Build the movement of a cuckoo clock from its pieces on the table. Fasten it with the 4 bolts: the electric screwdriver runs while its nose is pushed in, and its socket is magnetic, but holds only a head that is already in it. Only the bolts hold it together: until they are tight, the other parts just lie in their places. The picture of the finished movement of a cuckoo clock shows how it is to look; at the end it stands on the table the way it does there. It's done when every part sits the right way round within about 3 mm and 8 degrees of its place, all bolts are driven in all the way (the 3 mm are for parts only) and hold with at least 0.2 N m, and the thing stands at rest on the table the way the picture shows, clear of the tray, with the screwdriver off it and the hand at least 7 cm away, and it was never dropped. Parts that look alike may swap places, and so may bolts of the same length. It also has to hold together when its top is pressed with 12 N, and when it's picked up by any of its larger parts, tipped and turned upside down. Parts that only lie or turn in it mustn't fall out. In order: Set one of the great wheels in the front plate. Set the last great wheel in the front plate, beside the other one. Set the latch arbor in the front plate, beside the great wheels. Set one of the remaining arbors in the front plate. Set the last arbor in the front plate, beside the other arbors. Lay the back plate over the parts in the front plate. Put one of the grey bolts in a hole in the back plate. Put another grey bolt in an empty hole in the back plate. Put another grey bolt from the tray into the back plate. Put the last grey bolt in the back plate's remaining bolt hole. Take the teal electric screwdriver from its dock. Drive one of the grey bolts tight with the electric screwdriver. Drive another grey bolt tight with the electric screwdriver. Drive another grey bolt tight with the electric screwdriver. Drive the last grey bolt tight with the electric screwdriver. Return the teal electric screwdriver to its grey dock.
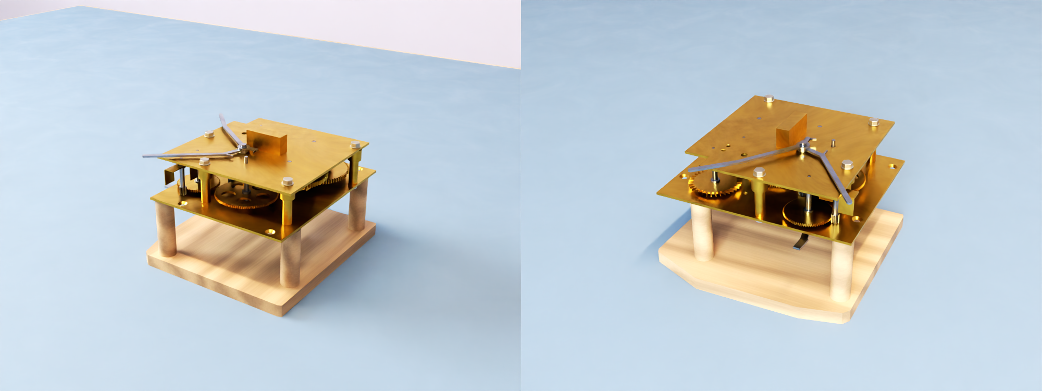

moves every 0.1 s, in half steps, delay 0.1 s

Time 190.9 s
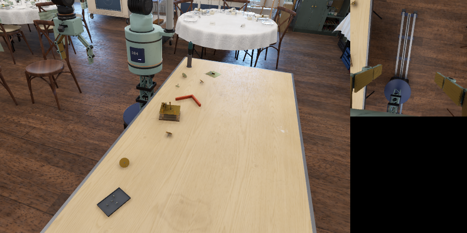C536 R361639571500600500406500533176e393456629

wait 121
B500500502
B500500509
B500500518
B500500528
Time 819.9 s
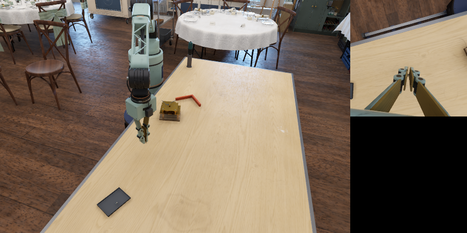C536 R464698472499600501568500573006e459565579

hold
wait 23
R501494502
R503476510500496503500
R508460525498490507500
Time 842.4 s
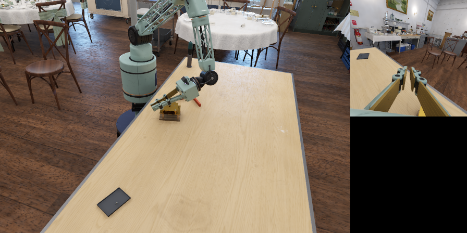C536 R473678509413536467465501594012e516541579

B473440500
B475443500
B477447500
B478452500
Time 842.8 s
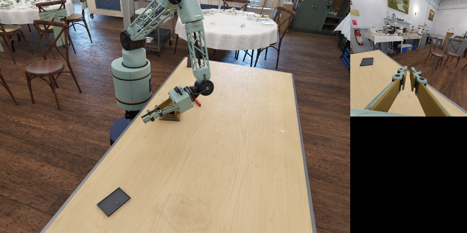C536 R464678483413537467465501594012e507541553

B481459500
B485467500
B490476500
B494485500
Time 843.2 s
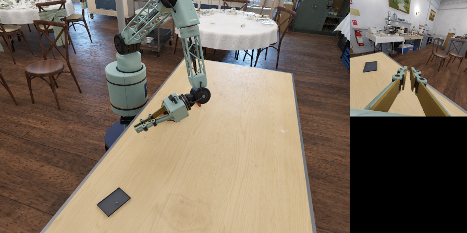C536 R459678468413537467465501594012e501541537

hold
hold
hold
hold
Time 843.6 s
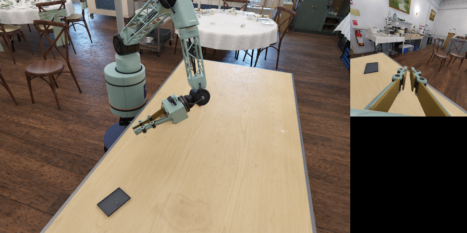C536 R458678467413536467465501594012e501541536

hold
hold
hold
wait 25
R495504491499502496500
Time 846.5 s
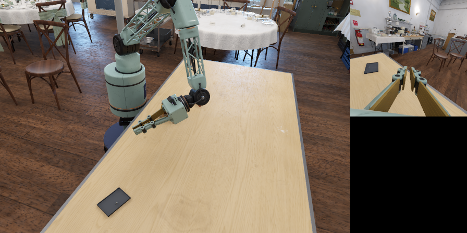C536 R458678466413536467465501594012e501541536

R486510470494504487500
R475518451491508476500
R469524438486512465500
R466528432484518456500
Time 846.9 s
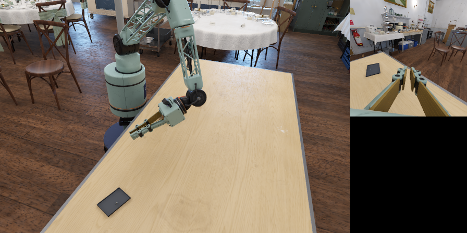C536 R454682457417547470472512595012e492539531

R464526431483522449500
R464526431484524446500
R466522434484526443500
R470524436485528445500
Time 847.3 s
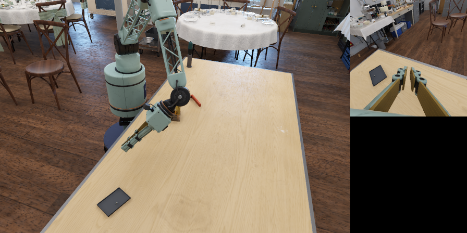C536 R446688443434572478500529596012e473533526

R470520439488532445500
R471522438491534445500
R470524436493536448500
R469526435497538450500
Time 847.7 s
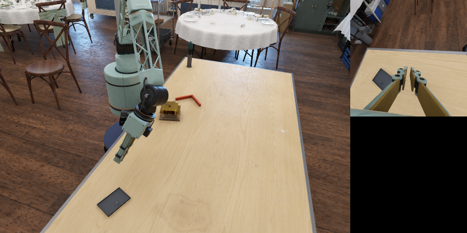C536 R440694430459590488537529588012e453532520

R466524432499540452500
R465522427500538453500
R465524427504534458500
R467524436505530465500
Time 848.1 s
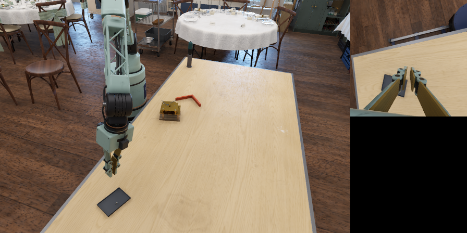C536 R433699415486599498567511573012e434542509

R475522448502522475500
R483516464500512484500
R492508484498506491500
hold
